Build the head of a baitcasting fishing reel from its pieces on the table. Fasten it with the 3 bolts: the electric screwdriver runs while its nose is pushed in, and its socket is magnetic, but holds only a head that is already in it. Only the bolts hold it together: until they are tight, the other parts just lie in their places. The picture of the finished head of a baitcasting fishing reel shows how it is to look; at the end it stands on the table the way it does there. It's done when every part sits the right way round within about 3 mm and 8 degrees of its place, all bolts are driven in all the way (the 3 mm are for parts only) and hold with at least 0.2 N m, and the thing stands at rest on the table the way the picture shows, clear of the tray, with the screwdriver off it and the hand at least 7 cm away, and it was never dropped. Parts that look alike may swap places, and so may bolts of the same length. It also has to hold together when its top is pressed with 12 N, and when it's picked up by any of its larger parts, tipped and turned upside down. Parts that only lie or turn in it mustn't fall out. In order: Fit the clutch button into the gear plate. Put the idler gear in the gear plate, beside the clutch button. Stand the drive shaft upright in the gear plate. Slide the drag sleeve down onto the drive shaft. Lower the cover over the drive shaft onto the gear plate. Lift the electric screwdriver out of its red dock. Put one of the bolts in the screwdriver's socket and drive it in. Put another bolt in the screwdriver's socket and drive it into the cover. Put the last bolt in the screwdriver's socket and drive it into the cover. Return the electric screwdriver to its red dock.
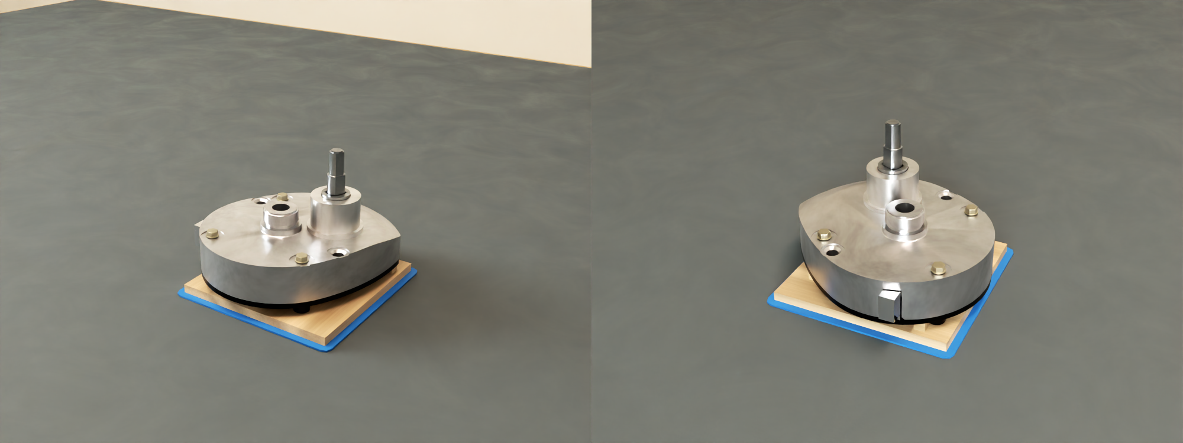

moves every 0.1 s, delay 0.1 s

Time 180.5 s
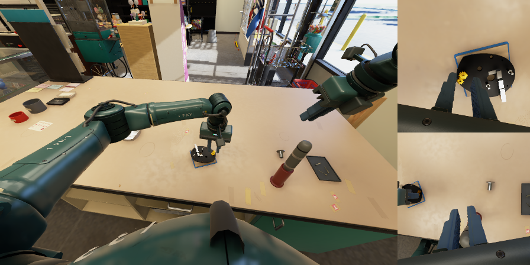C544 R577562333482591538598515511013e631541258 L516615343499600502402499518023e446557318

R489488531514520520500
R489484530515519523500e502503495
R488481528515518526500
R488478526515516528500e502503494
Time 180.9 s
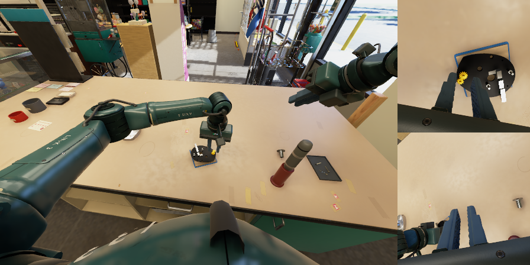C543 R573554349473573563589544486013e632539259 L518611347499600502402499519023e447555322

R487475523514513529500
R486473519513510531500e502502495
R485470514513507534500
R484467508512503535500e502503494
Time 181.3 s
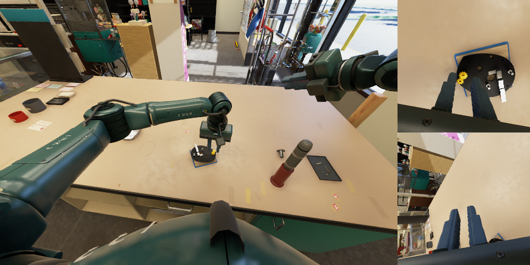C543 R567544359462544581558580483013e632541257 L517612347499600502402499519023e446555322

R482467501510499535500e502502494
R481467495509494535500e502502494
R481468489508489535500e501504494
R482468483507485533500 Le500500500
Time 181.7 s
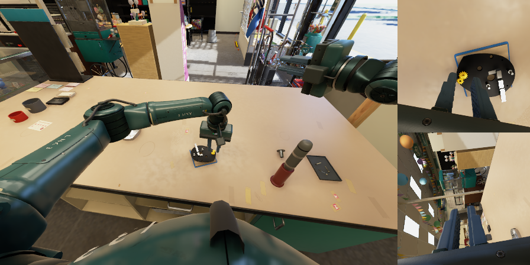C543 R560529360448507585509600497013e633542255 L517611347499600502402499519023e446554322

R482469477506482530500e501503496
R483471472506479526500e501501497
R483471466508475520500e500498499
R484477463510473513500
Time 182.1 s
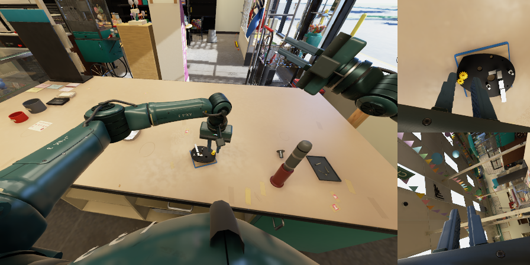C544 R551519348432472568465594502013e633546251 L516614343499600502402499518023e446557318

R484480460514473505500
R482486456519474496500
R479496453523475487500
R478508454526477479500
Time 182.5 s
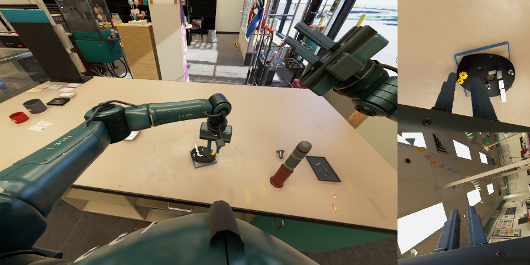C544 R544511330415457530456590504013e633545252 L516615343499600502402499518023e446557318

R481521459526479473500
R485531466524482469500e496478510
R492538473522485468500e496474507 Le500503500
R499542479519487467500
